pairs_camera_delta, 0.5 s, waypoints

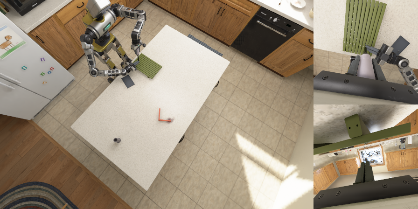R -211 -479 1472, 71 -63 32, -70 -69 19, 2. L -196 -532 1323, -4 30 95, -59 76 -27, 34. Base. Camera 1364, 4 -30 -95

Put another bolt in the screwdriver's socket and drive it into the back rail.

R: position x=+0 y=+0 z=+1 rotation rx=-0.7 ry=+0.1 rz=-0.3 grip=-2 | L: position x=+1 y=+0 z=+2 rotation rx=-0.1 ry=+0.2 rz=-0.2 grip=-10 | base forward=+0 left=+0 turn_left=+0.0
